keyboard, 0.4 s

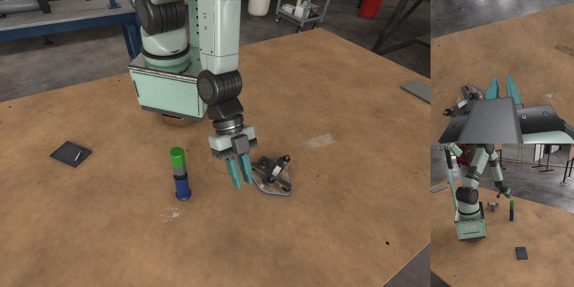R 76 440 280, 27 80 -53, -89 0 -45, 19. Camera 605, 2 75 67, 100 -3 0

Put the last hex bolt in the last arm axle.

> a84 r23 s35 k2 e4 l1
